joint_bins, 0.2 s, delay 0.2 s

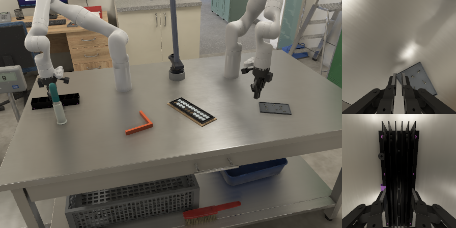R joints -110 58 -65 116 68 64 98, 148 -695 40, -14 0 -99, 99 -1 -14, 46. L joints -23 37 -40 113 34 43 106, 455 295 89, 0 0 -100, -59 80 0, 10. Camera 1579 -364 778, -82 17 -54, 21 98 -2

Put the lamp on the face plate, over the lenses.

128 128 128 128 128 128 128 89 113 134 130 115 129 134 144 31
